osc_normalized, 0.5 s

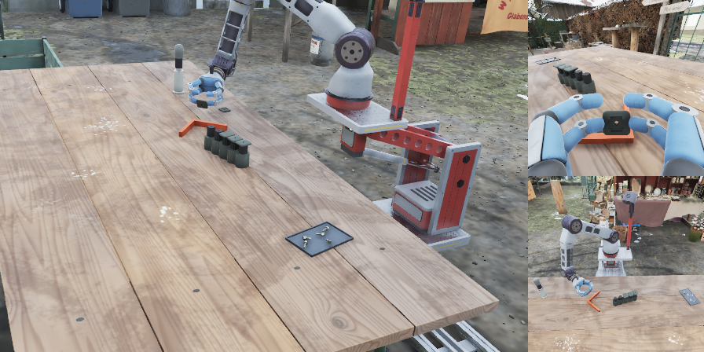R 799 -167 859, 63 74 -25, 76 -65 0, 25, tips 18 -23 130, 18 17 129, -18 25 130, -18 -24 130. Base. Camera 1541 1689 1544, -43 -79 -44, -89 45 7

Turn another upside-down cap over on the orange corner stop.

[-0.007, 0.000, -0.272, -0.027, 0.026, 0.001, 0.61, 0.000, 0.000, 0.000, 0.000, 0.000, 0.000, 0.000, 0.000, 0.000, 0.000, 0.000, 0.000, 0.000, 0.000, 0.000]
